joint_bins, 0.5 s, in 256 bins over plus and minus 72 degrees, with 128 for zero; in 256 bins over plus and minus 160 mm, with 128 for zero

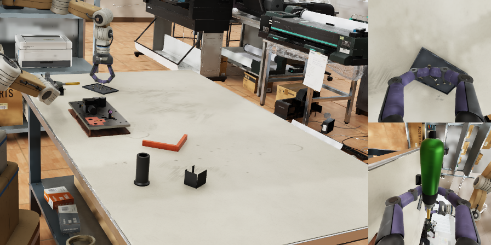R joints 56 15 -98 77 -9 33 44, 303 120 851, -23 96 -15, -8 14 99, 27, tips 0 -21 145, 0 22 146. L joints 87 33 -103 51 -74 6 104, 488 389 800, 1 0 -100, -99 10 -1, 0, tips 0 7 129, 0 -7 130. Torso joints 470. Base. Camera 806 -1965 1457, 3 94 -33, 100 0 8

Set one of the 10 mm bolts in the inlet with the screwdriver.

127 128 128 127 127 128 127 24 128 128 128 128 128 127 162 126 101 162 129 149 151 0 128 128 128 128 128 128 129 128 128 128
